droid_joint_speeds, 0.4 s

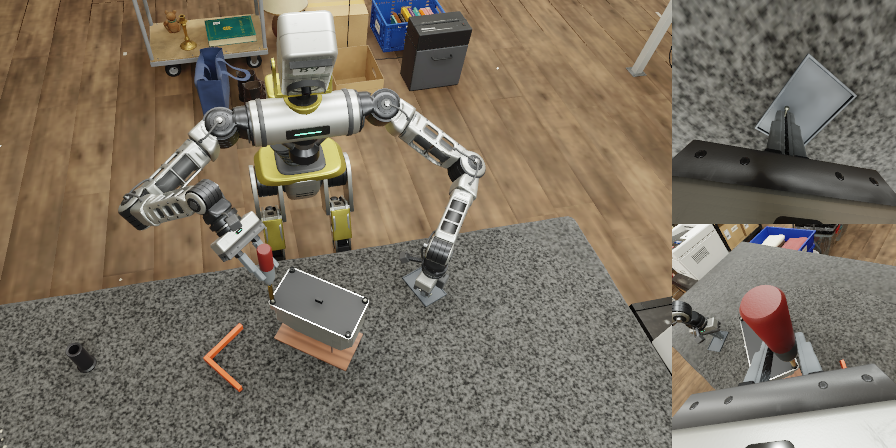R joints 62 52 -34 117 -104 77 13, 498 -166 344, 60 51 -61, 65 -76 -1, 32. L joints 51 50 -64 92 -113 86 -100, 453 277 15, 0 -1 -100, -68 73 0, 2. Torso joints 378. Base. Camera 1125 -171 1316, -59 15 -79, 21 98 3

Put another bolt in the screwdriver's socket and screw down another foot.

[0.08, -0.03, 0.00, -0.03, 0.02, 0.06, 0.02, 1.00, 0.03, 0.02, 0.02, 0.04, 0.03, 0.05, 0.02, 1.00, 0.001, 0.000, 0.000, 0.000]
